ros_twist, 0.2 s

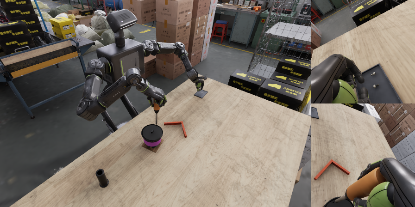R 476 -149 291, -3 3 -100, 64 77 1, 27, tips 15 27 124, 24 71 125, 6 67 125, -10 43 56, -22 42 51. L 420 483 22, 21 1 -98, 7 -100 1, 2, tips 17 -34 106, 18 -59 108, 6 -43 74, -10 -40 66, -21 -39 59. Base. Camera 950 -672 884, -52 57 -64, 74 67 -1

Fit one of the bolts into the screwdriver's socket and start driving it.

right_twist: {linear: {x: -0.005, y: 0.000, z: -0.013}, angular: {x: 0.00, y: 0.00, z: 0.00}}
right_gripper: {position: 0.013}
right_thumb: {thumb_x: 0.000, thumb_y: 0.000, thumb_z: 0.000}
right_index: {index_x: 0.000, index_y: 0.000, index_z: 0.000}
right_middle: {middle_x: 0.000, middle_y: 0.000, middle_z: 0.000}
right_ring: {ring_x: 0.000, ring_y: 0.000, ring_z: 0.000}
right_little: {little_x: 0.000, little_y: 0.000, little_z: 0.000}
left_twist: {linear: {x: 0.000, y: 0.000, z: 0.000}, angular: {x: 0.00, y: 0.00, z: 0.00}}
left_gripper: {position: 0.002}
left_thumb: {thumb_x: 0.000, thumb_y: 0.000, thumb_z: 0.000}
left_index: {index_x: 0.000, index_y: 0.000, index_z: 0.000}
left_middle: {middle_x: 0.000, middle_y: 0.000, middle_z: 0.000}
left_ring: {ring_x: 0.000, ring_y: 0.000, ring_z: 0.000}
left_little: {little_x: 0.000, little_y: 0.000, little_z: 0.000}
cmd_vel: {linear: {x: 0.000, y: 0.000}, angular: {z: 0.00}}
